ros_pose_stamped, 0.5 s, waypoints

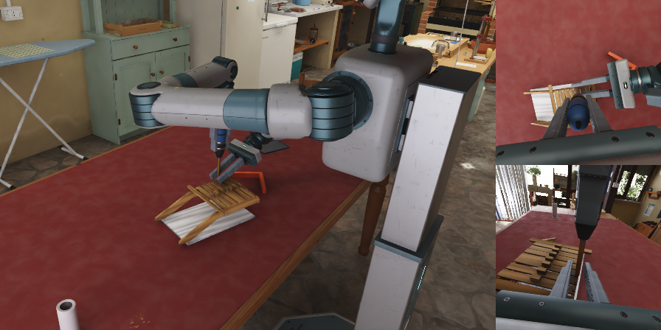R 528 14 859, 16 90 -40, 98 -18 0, 27. L 526 7 979, 2 0 -100, -28 -96 0, 36. Camera -262 1065 1594, 48 -75 -46, -82 -56 6
right_pose: {position: {x: 0.5283, y: 0.0137, z: 0.8587}, orientation: {x: -0.642, y: -0.537, z: -0.419, w: 0.352}}
right_gripper: {position: 0.0267}
left_pose: {position: {x: 0.5258, y: 0.0074, z: 0.9790}, orientation: {x: -0.990, y: 0.140, z: -0.010, w: 0.001}}
left_gripper: {position: 0.0358}

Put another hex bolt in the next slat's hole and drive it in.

right_pose: {position: {x: 0.5283, y: 0.0136, z: 0.8569}, orientation: {x: -0.644, y: -0.539, z: -0.416, w: 0.348}}
left_pose: {position: {x: 0.5262, y: 0.0074, z: 0.9751}, orientation: {x: -0.990, y: 0.141, z: -0.008, w: 0.000}}
left_gripper: {position: 0.0001}
